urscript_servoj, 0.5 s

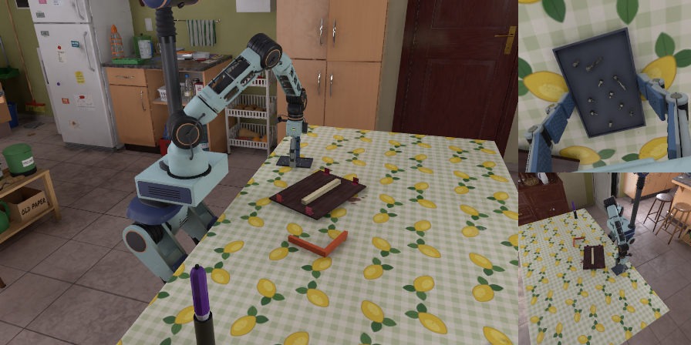R joints -39 48 33 94 -33 47 -99, 277 470 18, 0 0 -100, -8 100 0, 95. Torso joints 279. Base. Camera 677 -1083 726, -31 85 -43, 94 33 -3
servoj([-0.6866, 0.8384, 0.5674, 1.6477, -0.5765, 0.8271, -1.7196])
rq_move(79)
set_torso([0.279])
set_base([0.000, 0.000, 0.0000])

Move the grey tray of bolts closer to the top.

servoj([-0.6829, 0.8291, 0.5715, 1.6526, -0.5735, 0.8299, -1.7207])
rq_move(96)
